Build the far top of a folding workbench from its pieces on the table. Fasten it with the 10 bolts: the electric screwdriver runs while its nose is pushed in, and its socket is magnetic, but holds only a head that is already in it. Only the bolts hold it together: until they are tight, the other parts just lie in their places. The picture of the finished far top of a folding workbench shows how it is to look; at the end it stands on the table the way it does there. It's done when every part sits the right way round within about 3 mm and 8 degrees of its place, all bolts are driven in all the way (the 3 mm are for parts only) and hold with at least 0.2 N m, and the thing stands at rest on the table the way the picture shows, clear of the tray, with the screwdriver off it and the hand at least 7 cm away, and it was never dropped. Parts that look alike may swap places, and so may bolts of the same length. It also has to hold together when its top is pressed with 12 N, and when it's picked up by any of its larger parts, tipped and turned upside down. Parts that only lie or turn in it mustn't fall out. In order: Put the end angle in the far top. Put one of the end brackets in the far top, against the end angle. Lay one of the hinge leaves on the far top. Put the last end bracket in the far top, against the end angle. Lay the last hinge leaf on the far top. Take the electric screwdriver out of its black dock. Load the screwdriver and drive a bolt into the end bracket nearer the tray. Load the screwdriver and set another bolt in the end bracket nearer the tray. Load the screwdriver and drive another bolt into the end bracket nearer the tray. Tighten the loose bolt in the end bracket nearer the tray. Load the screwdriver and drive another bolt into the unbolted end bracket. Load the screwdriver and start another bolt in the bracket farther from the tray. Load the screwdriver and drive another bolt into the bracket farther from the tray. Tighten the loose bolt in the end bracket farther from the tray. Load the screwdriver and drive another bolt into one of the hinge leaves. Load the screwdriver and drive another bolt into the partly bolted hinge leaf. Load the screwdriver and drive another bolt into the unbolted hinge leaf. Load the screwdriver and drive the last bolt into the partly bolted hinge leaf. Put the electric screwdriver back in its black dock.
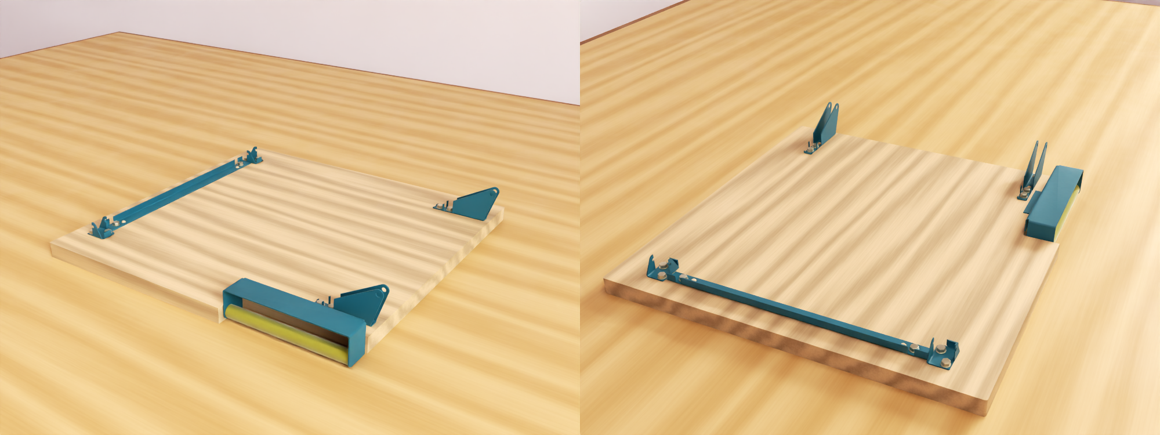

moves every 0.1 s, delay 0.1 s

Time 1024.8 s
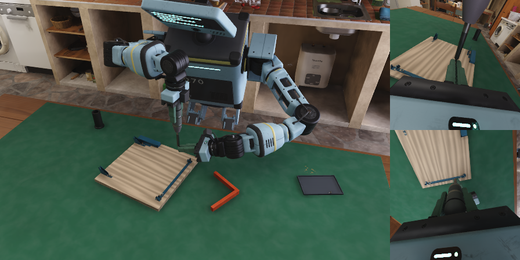C538 R480661475497600501545500589035e423619523 L481696474407526527527499596002e602674490

R500499501500499500500
hold
R500499500e501510496
hold
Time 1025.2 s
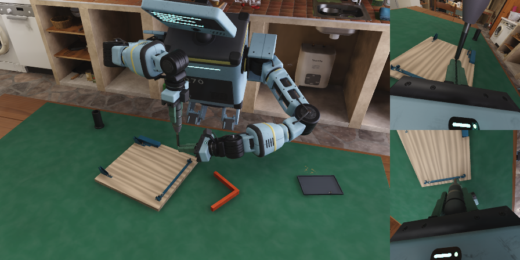C538 R480661475497600501543500590035e422621522 L481696474407526527527499596002e602674490

hold
hold
hold
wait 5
L500500500500500500514
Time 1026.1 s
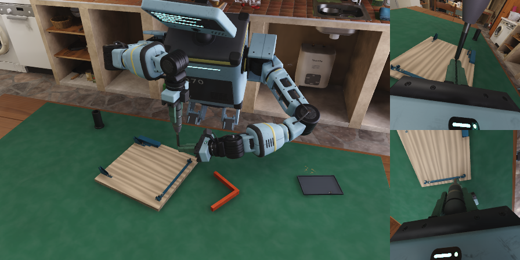C538 R480661475497600501543500590035e422622522 L481696474407526527527499596002e602674490

L500500500500500500507
hold
hold
hold
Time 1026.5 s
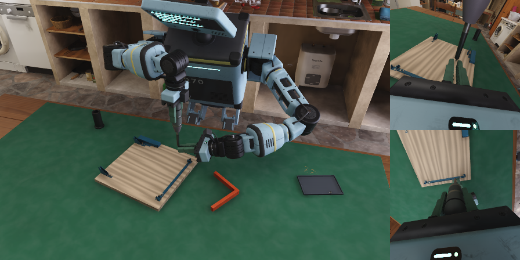C538 R480661475497600501543500590035e422622522 L481696474407526527527499596008e602674490

hold
R500497500
R500492500
R501489500
R501490500e503491502
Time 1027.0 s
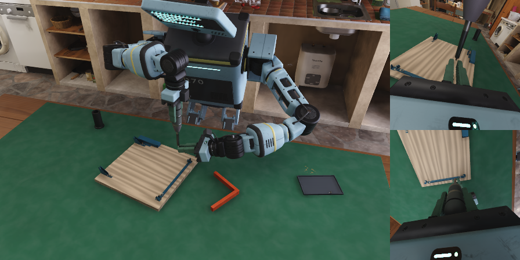C538 R480660475497600501543500590035e423621522 L481696474407526527527499596008e602674490

R500492500
hold
hold
hold
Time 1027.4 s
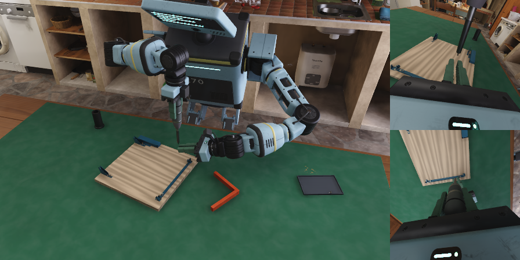C538 R480657475497600501543500590035e424619522 L481696474407526527527499596008e602674490

hold
hold
hold
hold
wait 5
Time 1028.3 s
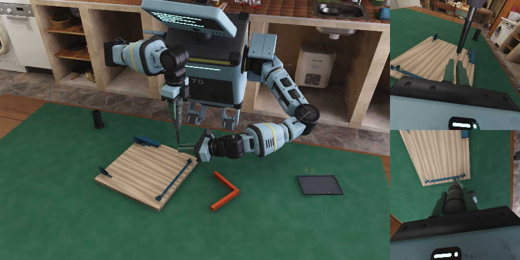C538 R480657475497600501543500590035e423619522 L481696474407526527527499596008e602674490

hold
hold
hold
hold
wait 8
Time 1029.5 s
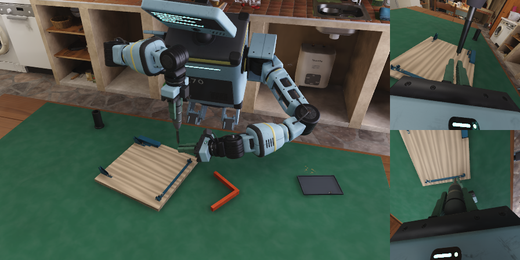C538 R480657475497600501543500590035e423619522 L481696474407526527527499596008e602674490

hold
hold
hold
hold
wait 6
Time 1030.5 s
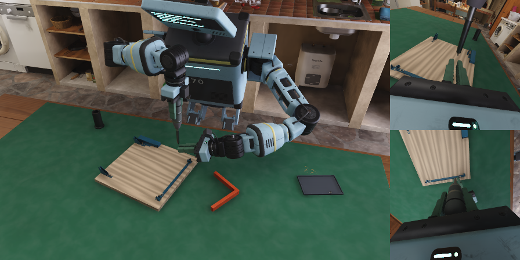C538 R480657475497600501543500590035e423619522 L481696474407526527527499596008e602674490

hold
hold
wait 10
L500500500500500500493
R498500503 L497502500499500498500
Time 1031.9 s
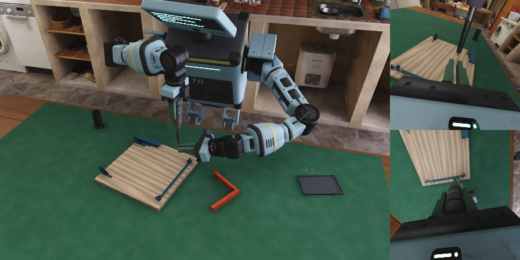C538 R480657475497600501543500590035e423619522 L481696474407526527527499596005e602674490

R494502505500499500500 L492504501498500496500
R487505510500497500500 L483507500498500493500
R480508516500495500500 L475512499497500489500
R473511521501494500500 L468516499495500485500
